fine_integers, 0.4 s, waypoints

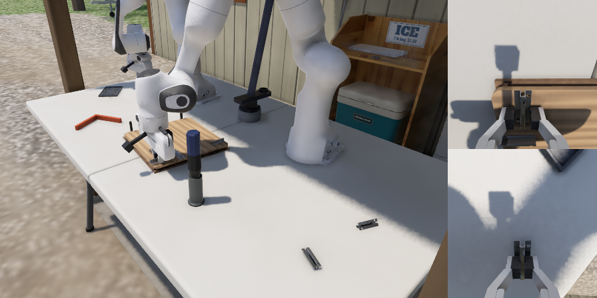R 145 -729 41, 0 0 -100, 12 -99 0, 5. L 508 98 37, -1 0 -100, -10 -99 0, 18. Camera 946 966 587, -56 -67 -48, -77 64 0
14548,-72851,4114,-31348,-1842,-5,473,50756,9789,3703,31354,-1598,-117,1850

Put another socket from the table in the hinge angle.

22132,-70790,8319,-30760,-6096,-161,0,50774,9791,4722,31361,-1592,-124,1850
